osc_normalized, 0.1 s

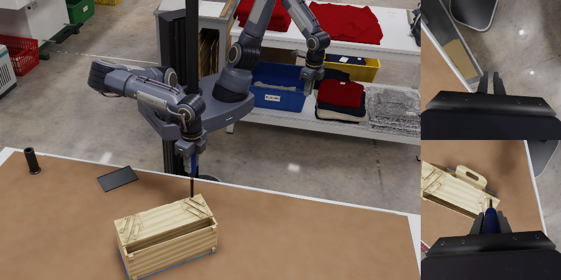R 478 -304 303, 0 0 -100, -41 91 0, 30. L 345 330 313, 0 -1 -100, -26 97 -1, 11. Base. Camera 1339 -799 1186, -66 43 -62, 54 84 2

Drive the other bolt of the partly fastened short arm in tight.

[0.000, -0.001, -0.006, 0.001, 0.000, -0.300, 0.99, 0.000, 0.000, 0.000, 0.000, 0.000, 0.000, 0.80, 0.000, 0.000, 0.000]
